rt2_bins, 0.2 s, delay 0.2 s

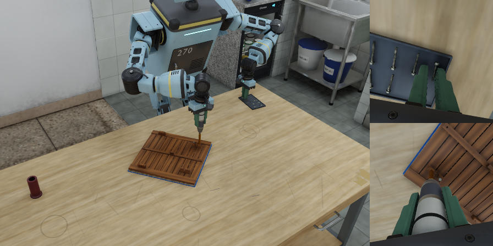R 506 -227 164, 1 0 -100, 2 -100 0, 31. L 254 292 19, 0 0 -100, -100 6 0, 12. Base. Camera 1628 -1096 1143, -67 47 -57, 56 83 3

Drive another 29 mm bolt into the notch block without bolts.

0 128 128 128 128 128 128 252 128 128 127 128 128 128 228 128 128 128
